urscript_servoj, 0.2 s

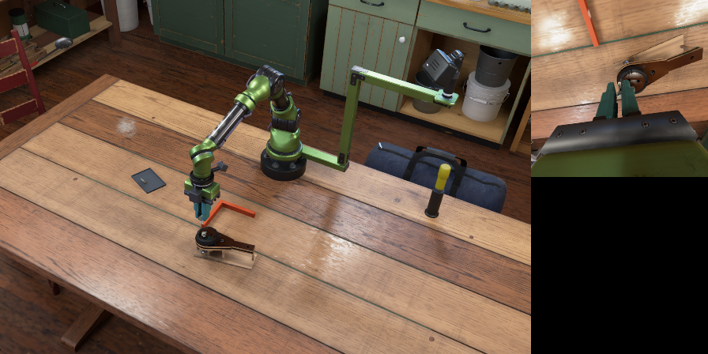R joints -10 31 -19 86 -9 72 -32, 479 -30 138, 5 0 -100, -1 100 0, 13. Camera 1486 705 1348, -67 -35 -65, -49 87 3
servoj([-0.1683, 0.5469, -0.3256, 1.5070, -0.1584, 1.2621, -0.5639])
rq_move(219)

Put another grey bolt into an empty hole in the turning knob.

servoj([-0.1488, 0.5925, -0.2795, 1.4218, -0.2056, 1.3610, -0.7107])
rq_move(254)
